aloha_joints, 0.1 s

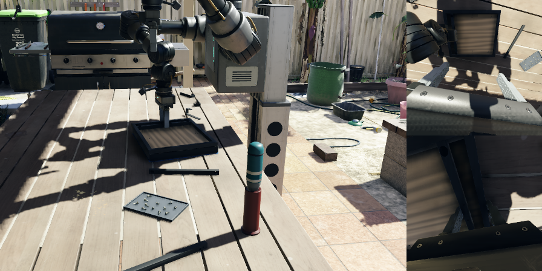R joints 96 -8 -110 122 -69 -5 24, 319 1 43, -1 0 -100, 23 -97 0, 53. L joints 140 27 -94 127 -75 46 -164, 356 154 370, 0 0 -100, -1 100 0, 110. Torso joints 661. Base. Camera 363 1539 543, -12 -93 -34, -99 13 2
[2.439, 0.464, -1.649, 2.225, -1.301, 0.803, -2.863, 1.00, 1.671, -0.138, -1.916, 2.121, -1.209, -0.092, 0.422, 0.48, 0.661, 0.000, 0.000, 0.000]

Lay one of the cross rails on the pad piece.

[2.440, 0.464, -1.648, 2.225, -1.300, 0.804, -2.862, 1.00, 1.667, -0.133, -1.913, 2.135, -1.202, -0.107, 0.429, 0.39, 0.661, 0.000, 0.000, 0.000]
